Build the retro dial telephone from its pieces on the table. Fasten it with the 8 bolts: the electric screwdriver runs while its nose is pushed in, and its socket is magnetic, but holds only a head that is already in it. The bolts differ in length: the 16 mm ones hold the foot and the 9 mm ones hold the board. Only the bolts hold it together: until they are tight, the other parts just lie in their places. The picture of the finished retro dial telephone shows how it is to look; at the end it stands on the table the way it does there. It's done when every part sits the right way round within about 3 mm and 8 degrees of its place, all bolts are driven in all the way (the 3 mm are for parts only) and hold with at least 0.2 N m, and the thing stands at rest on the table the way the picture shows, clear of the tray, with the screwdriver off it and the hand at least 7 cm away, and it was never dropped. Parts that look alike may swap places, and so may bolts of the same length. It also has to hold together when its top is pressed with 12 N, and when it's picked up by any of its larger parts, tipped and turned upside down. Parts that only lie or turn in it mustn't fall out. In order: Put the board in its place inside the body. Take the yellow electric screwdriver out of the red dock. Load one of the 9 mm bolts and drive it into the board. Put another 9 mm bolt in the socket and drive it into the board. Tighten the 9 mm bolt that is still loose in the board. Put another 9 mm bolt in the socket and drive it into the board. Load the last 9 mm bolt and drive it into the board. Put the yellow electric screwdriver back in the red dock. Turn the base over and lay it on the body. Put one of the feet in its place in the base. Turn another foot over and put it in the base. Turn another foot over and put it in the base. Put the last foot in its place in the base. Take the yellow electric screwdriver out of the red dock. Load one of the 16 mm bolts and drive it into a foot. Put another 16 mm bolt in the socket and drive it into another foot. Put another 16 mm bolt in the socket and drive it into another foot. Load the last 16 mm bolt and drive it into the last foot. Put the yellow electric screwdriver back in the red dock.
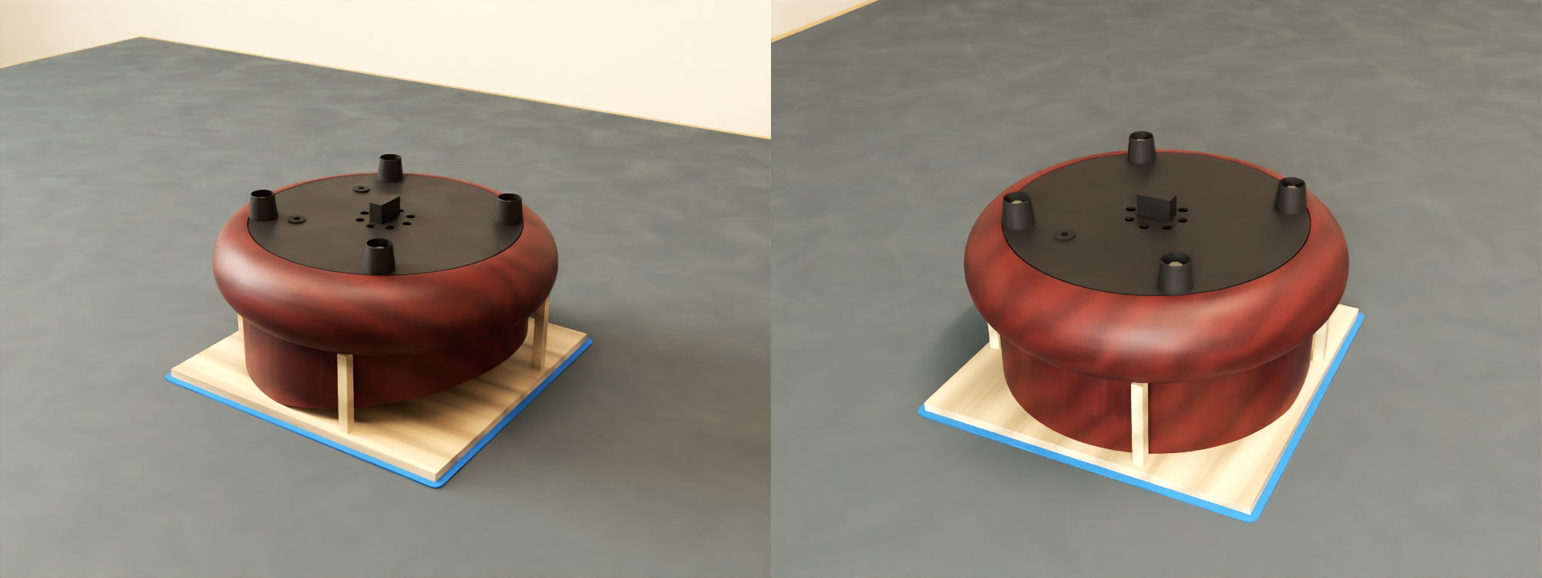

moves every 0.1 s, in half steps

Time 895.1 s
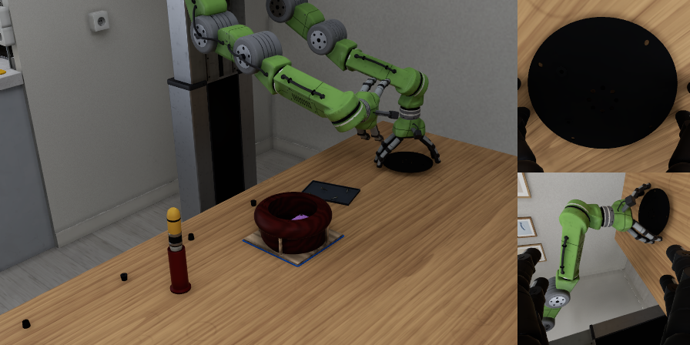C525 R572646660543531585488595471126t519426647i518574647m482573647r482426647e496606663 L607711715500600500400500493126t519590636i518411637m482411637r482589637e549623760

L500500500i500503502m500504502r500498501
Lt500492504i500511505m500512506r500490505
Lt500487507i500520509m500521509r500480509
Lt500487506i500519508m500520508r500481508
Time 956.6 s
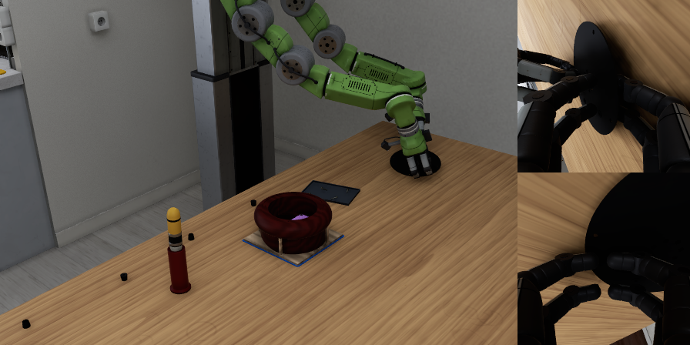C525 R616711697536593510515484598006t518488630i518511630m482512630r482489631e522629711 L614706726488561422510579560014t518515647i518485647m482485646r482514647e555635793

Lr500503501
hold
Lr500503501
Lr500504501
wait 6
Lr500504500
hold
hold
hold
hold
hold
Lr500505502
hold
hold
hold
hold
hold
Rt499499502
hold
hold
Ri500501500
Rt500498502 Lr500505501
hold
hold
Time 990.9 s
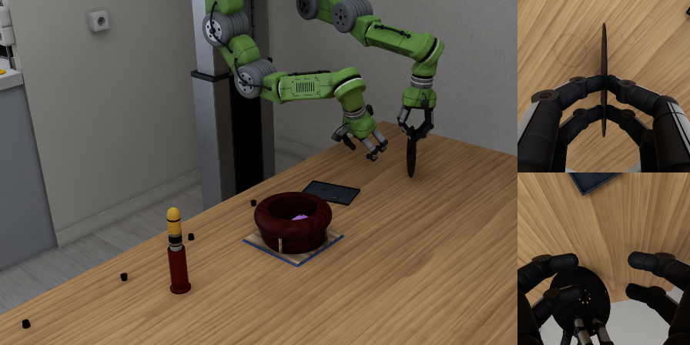C525 R570685683527590535439487578045t518469631i518531631m482530631r482470631e494637709 L606681697491600501400491504000t518507644i518495643m482495643r482507643e568606760

L504496506499466508500
L505498509499466508500r500479488e509508504
Re501494498 L504498511499466508500
L502500514499464508500
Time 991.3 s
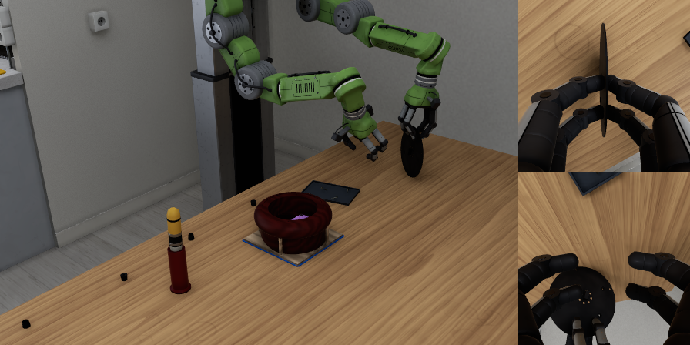C525 R570685683527590535439487578045t518469631i518531631m482530631r482470631e494638709 L607681698485599496404485478000t518507644i518495643m482495643r482507643e570608761

R501500503 L502498514497464507500
R504500506 L502502516496466509500
R511498509 L503500517496466509500
R517500512 L501500518496466509500e497510521
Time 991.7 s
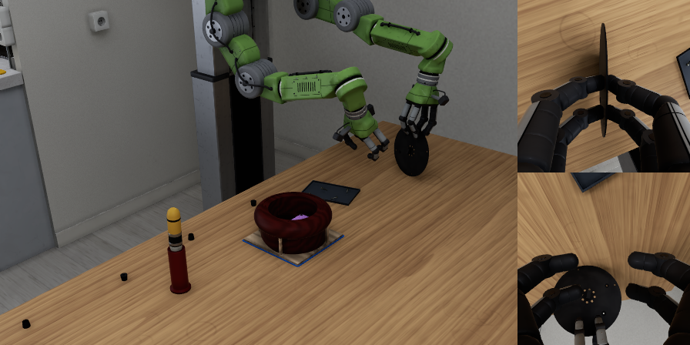C525 R571685684527590535439487578045t518469631i518531631m482530631r482470631e495637709 L608681701481597489415478453000t518507644i518495643m482495643r482507643e570607765

R521502516 L500500520493466510500
R525500518 L501502522491468511500
R529500519 L502504525490470513500
R530502520 L504508526487474514500
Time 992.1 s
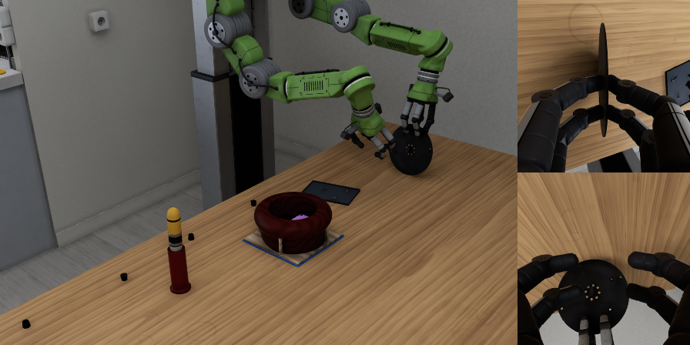C525 R577685687527590535439487578045t518469631i518531631m482530631r482470631e498637709 L608682705477595478431467435000t518507644i518495643m482495643r482507643e568609772

R533502519 L507514527484478517500
R532500516 L510518531480484520500
R533500519 L512526532478492521500
R531504518 L515530531475498522500
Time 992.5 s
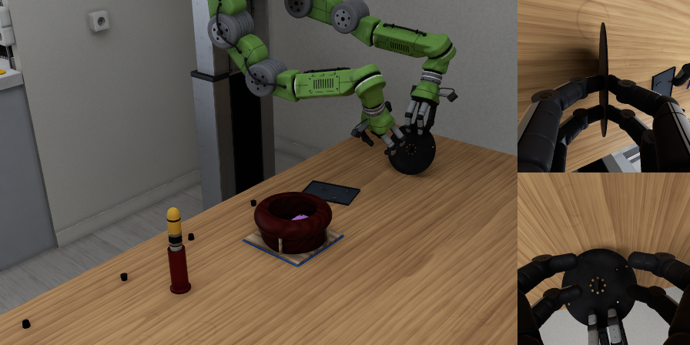C525 R585686691527590535439487578045t518469631i518531631m482530631r482470631e502636708 L611684711468586460445449434000t518507644i518495643m482495642r482507643e570612778

R531502518 L516534529474500524500
R529502519 L515538526473500525500e544534509
R529502518e519490502 L511542525474500524500
R528502515 L507542523476502520500e545536507
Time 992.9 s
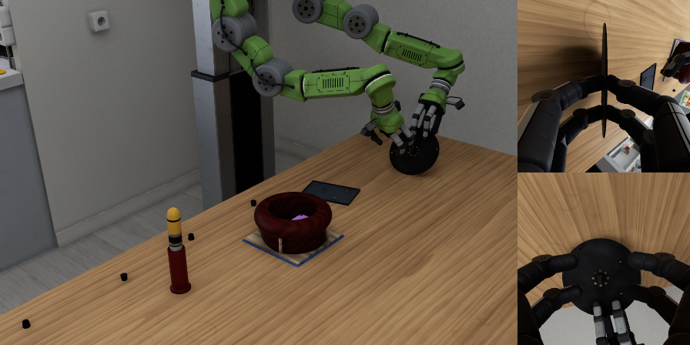C525 R592687696526590535439487578045t518469631i518531631m482530631r482470631e507636708 L617690717455569444457428446000t518507644i518495643m482496642r482507643e579617780

R531498514e522482499 L502538514482502516500
R526502516 L501530512488500512500e532526501
R524496515e520484500 L503514508491500505500
R516502514 L499510508495502502500e513514501
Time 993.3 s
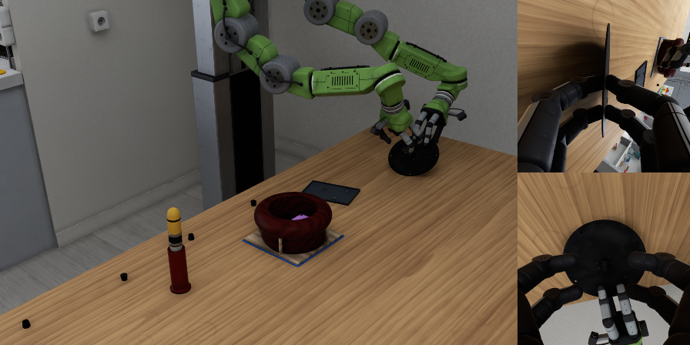C525 R599688699526590536439487578045t518469631i518531631m482530631r482470631e511634708 L618697719449558436464418455000t518507644i518495643m482495642r482507643e587622781

R513496510e511488500 L500500504
R506502507 L497500503500500500500
R504498502 L498498499
hold
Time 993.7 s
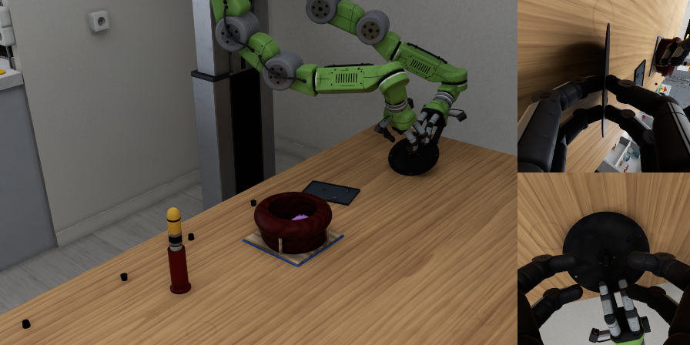C525 R601688700527590535439487578045t518469631i518531631m482530631r482470631e513632708 L618697720448556436464417456000t518507644i518495643m482495642r482507643e588622781

hold
hold
L496498500
hold
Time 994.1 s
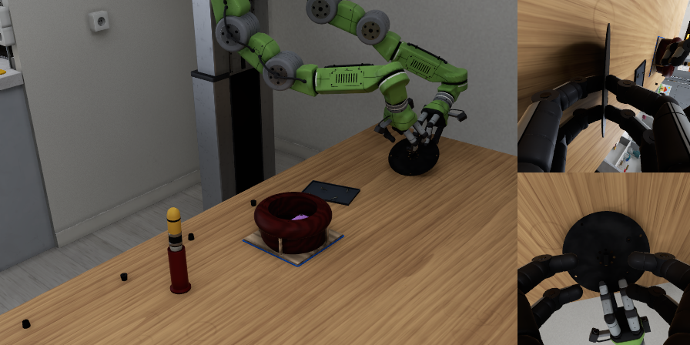C525 R601688700527590535439487578045t518469631i518531631m482530631r482470631e513632708 L618697720448556436464417456000t518507644i518495643m482495642r482507643e588622781

hold
hold
hold
hold
hold
hold
hold
hold
hold
Lr500479489
hold
hold
Li500521487
hold
hold
hold
hold
hold
hold
hold
hold
hold
hold
hold
hold
hold
hold
hold
hold
hold
hold
hold
hold
hold
hold
hold
hold
hold
hold
Li500522487
hold
hold
hold
hold
hold
hold
hold
hold
hold
hold
hold
hold
hold
hold
hold
hold
hold
hold
Lm500523485
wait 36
Li500522486
hold
hold
hold
hold
hold
hold
hold
hold
hold
hold
hold
hold
hold
Ri500498500m500498500r500502500
R498506504t500503500i500495500m500495500r500505500
R501514507t500505500i500493500m500493500r500507500
R505526513t500510500i500490500m500490500r500507500
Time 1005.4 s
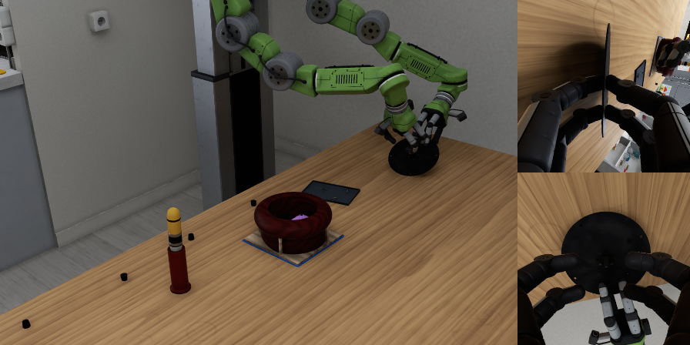C525 R602689701527590535439487578039t518472631i518527631m482527631r482473631e514632709 L618697720448556436464417456000t518507644i518495643m482495642r482507643e588622781

R509536519501498498500t500511500i500495500m500495500r500505500
R512542523i500495500m500495500r500505500
R512544523t500500499i500495500m500495500r500505500
R510538517t500499499r500505500
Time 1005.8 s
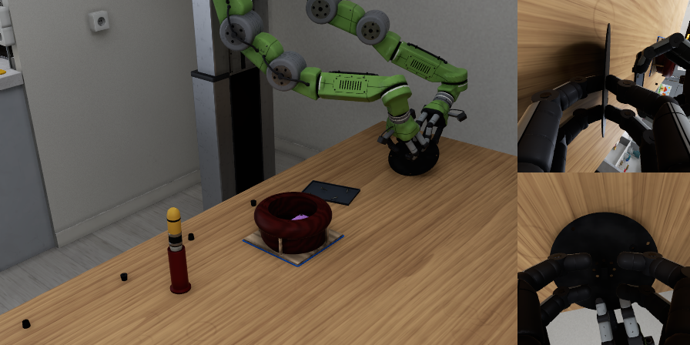C525 R605699706527589536438487578022t518482631i518520631m482520631r482480631e516633709 L618697720448557436464418456000t518507644i518495643m482495642r482507643e588622781

R507528514t500501500
R503522512t500499500r500501500
R504518511498498499500t500503498i500494497m500494497r500506497
R503514508t500506497i500489495m500489495r500511495
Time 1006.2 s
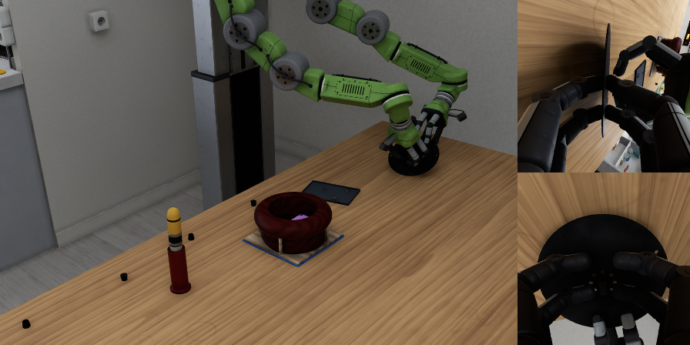C525 R607705709526589536438487577019t518481630i518516630m482516630r482483630e518632710 L618697720448557436464417456000t518507644i518495643m482495642r482507643e588622781

R501508503501500498500t500507497i500489495m500489495r500511495
R497504501t500500502i500505502m500505502r500496502
Rm500508504r500493504
Ri500509504m500509504r500492504
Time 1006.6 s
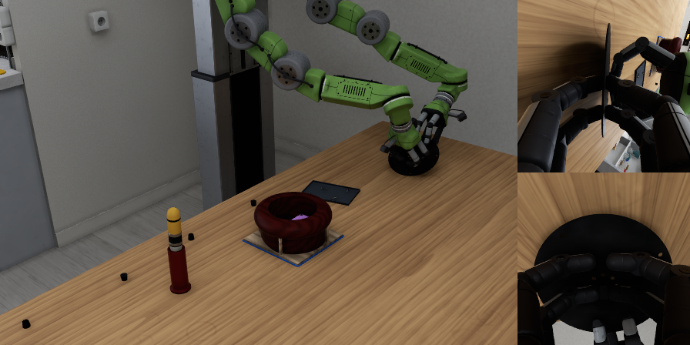C525 R607706709527589536438487577012t518485630i518513629m482514629r482486630e519632710 L618697720448556436464417456000t518507644i518495643m482495642r482507643e588622781

Rm500504502r500496502
Rt500501500i500499501m500499500r500500501
Rr500501500
Rt500502500i500499500m500499500
Rt500503499i500497498m500497498r500504498
Rt500506497i500493496m500492496r500508496
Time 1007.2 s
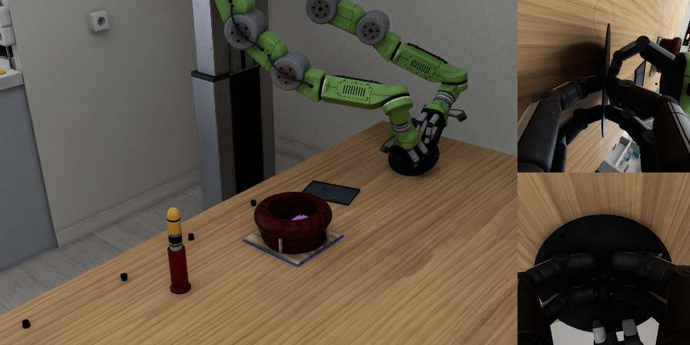C525 R607706709527589536438487577013t518485631i518515630m482516631r482485631e519633710 L618697720448556436464417456000t518507644i518495643m482495642r482507643e588622781

Rt500508495i500489493m500488493r500512493
Rt500507496i500490495m500490495r500510495
Rt500505498i500493497m500492496r500509495
Rt500501500i500498500m500495498r500507497
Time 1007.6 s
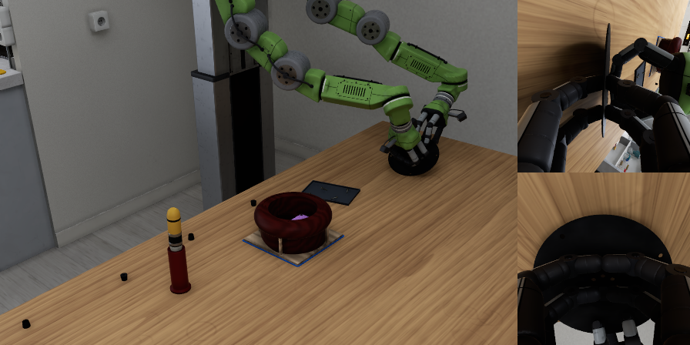C525 R607706709527589536438487577000t518493627i518506626m482509628r482490628e519632710 L618697720448556436464417456000t518507644i518495643m482495642r482507643e588622781

Rt500503499i500496498m500492496r500510495
Rt500502499i500497499m500493497r500508496
Rt500503498i500495497m500492495r500510494
Rt500505497i500493496m500489494r500513492
Rm500489493
hold
hold
Ri500492495
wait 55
Lt500491496i500516491m500517491r500485493
Lt500497499i500505498m500505498r500495499
Lt500501500i500499500m500499500r500501500
Lt500501500i500499500r500501500
Lt500502499i500499499m500499499r500502499
Lt500502500i500498500m500499500r500502500
Lt500507501i500492501m500493501r500507501
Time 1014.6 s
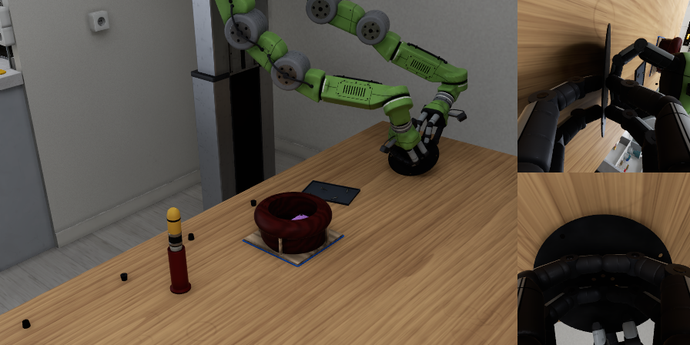C525 R607706709527589536438487577000t518494627i518505626m482509628r482490628e519633710 L618697720448557436464418456001t518509644i518492644m482492643r482509643e587622781

Lt500508502i500490502m500489502r500509502
Lt500508502i500491502m500490503r500508502
Li500494502r500506502
Lm500497501
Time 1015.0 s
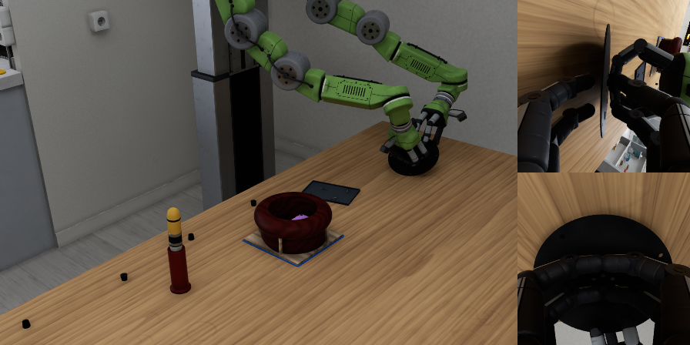C525 R607706709527589536438487577000t518494627i518505626m482509628r482490628e519633710 L618697720448557436464418456020t518518646i518482646m482482646r482518646e587622781

Lt500502501i500498501m500498501
Lt500501500
Lt500501500i500499500
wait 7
L499496502
R498496499 L503492508
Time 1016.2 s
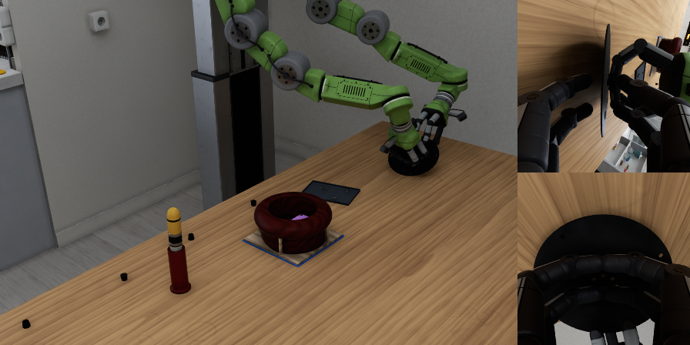C525 R607706709527589536438487577000t518494627i518505626m482509628r482490628e519632710 L619697720448557436464418456024t518520646i518480647m482480647r482519646e588622781

R498494499 L509484515e501504507
R497494501 L514478524e500508511
R497494501 L518474528e503506512
R497492501e505492498 L518472528
